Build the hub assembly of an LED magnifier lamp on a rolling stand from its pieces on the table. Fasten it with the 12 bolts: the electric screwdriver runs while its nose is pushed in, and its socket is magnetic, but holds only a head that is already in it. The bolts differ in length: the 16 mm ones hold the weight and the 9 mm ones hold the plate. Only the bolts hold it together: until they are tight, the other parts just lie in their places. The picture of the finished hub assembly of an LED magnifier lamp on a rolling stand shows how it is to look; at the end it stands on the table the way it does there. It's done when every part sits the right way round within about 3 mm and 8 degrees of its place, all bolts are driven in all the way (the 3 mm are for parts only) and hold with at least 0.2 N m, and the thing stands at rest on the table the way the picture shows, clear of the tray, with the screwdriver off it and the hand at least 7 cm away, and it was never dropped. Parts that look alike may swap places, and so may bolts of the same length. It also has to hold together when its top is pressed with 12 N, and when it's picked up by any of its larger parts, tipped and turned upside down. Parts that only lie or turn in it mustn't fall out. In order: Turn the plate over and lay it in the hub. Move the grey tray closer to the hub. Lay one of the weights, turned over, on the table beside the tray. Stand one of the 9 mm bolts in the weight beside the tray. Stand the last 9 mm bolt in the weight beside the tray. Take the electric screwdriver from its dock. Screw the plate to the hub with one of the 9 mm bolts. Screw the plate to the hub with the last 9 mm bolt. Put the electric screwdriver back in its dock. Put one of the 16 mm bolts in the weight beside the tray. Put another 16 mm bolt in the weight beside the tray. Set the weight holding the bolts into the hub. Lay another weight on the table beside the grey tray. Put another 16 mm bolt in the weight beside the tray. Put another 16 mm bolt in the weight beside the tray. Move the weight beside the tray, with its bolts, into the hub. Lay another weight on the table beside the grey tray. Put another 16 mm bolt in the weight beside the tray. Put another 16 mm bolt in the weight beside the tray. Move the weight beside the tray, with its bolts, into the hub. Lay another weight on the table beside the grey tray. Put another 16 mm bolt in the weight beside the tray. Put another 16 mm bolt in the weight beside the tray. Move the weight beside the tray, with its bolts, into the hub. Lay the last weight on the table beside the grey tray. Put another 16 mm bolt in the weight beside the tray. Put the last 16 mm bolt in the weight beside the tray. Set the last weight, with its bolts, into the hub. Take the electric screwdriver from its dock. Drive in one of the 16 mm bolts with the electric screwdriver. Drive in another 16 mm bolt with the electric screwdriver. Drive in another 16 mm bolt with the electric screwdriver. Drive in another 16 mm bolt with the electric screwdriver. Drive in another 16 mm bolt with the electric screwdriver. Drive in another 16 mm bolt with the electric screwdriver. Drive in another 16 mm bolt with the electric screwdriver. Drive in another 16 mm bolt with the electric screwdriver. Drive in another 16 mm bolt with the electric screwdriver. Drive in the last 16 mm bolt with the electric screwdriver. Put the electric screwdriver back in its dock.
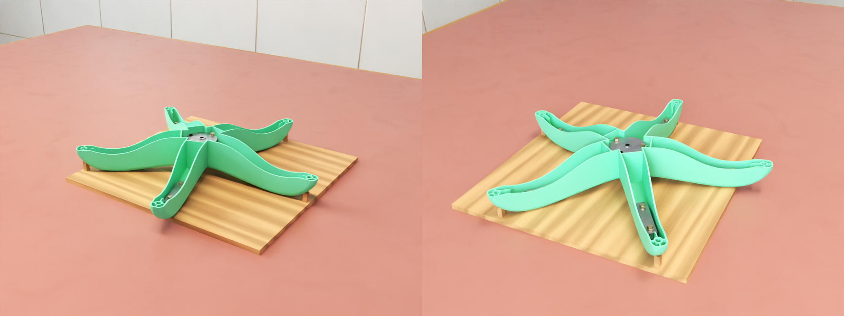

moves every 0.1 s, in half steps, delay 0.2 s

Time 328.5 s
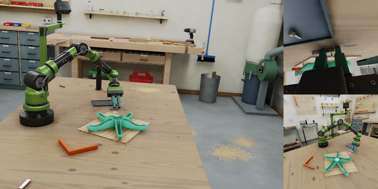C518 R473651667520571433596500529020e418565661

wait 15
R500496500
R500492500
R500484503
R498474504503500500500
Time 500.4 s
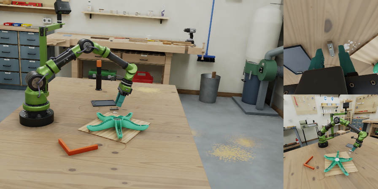C518 R474646666469595491529500404034e430557640

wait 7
R500500500499500498490
R500504500
R499510498500500500500
R499518498
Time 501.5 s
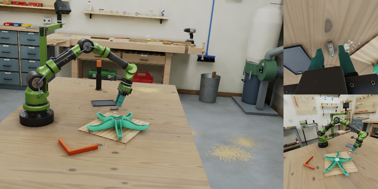C518 R474647666470595490530499404034e429557640

R500520500
R500518500
R500514500
R500510500
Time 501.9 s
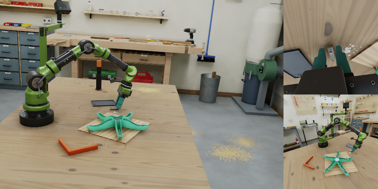C518 R474650666469595490529500404024e430558640

R501508502
hold
hold
hold
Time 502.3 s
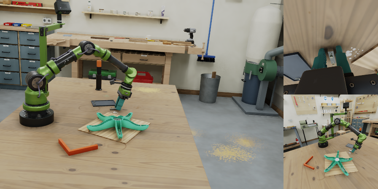C518 R474653666469595490529500404024e431560641

hold
hold
hold
R500500500500500500476
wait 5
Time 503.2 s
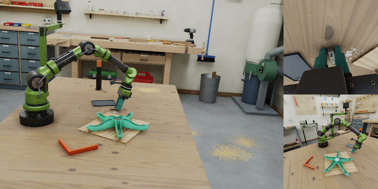C518 R474652666469595490529500404013e431560641

hold
hold
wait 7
R499496498
R499490498
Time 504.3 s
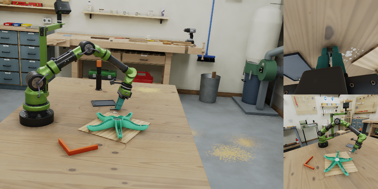C518 R474652666469595490529500404011e431560641

R500478500
R500470500
R500462497500498500500
R499460496500494500500
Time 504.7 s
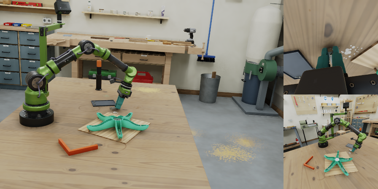C518 R474650666469595490529500404011e430558640

R499464488502488499500
R496472481500480497500
R495478474500474497500
R497482470502468496500
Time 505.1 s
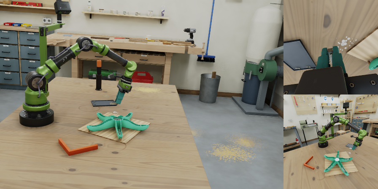C518 R474642664471595489534500406011e428554639

R496486468502466496500
R495488466502466496500
R494488469504466495500
R494488469504464495500
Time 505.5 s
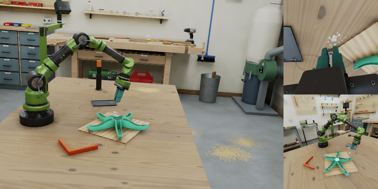C518 R473638658477596484555500416011e424548635

R496488468503464498500
R496490468503466498500
R496490468503466498500
R494490469505466496500
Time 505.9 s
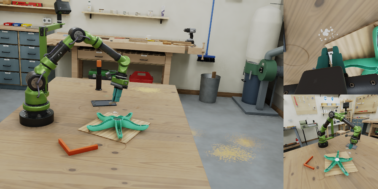C518 R471635651484597482575500434011e419542631

R496490471505466496500
R496492471504466499500
R494492469504466499500
R494492469506466498500
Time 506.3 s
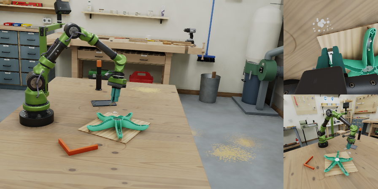C518 R470633643493598482592500460011e414536624

R496492471506466498500
R496494471504466499500
R494496469504466499500
R494496469506466501500
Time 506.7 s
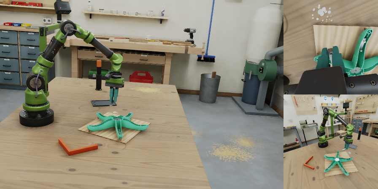C518 R469631637497599485598500482011e411533620

R493494470506466501500
R493494470506464501500
R493496470506464501500
R493496470504466502500
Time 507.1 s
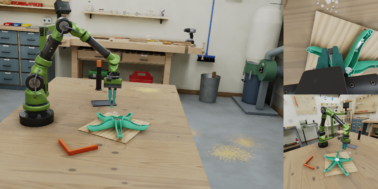C518 R468630630501599489600500509011e407530615

R493496470504466502500
R493496470506466501500
R493498470504466502500
R494500472504466502500
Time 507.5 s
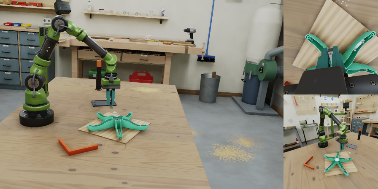C518 R466630624502600493594500535011e403528611

R493502470505466504500
R491502472505466504500
R492506476502470503500
R494508482501478502500
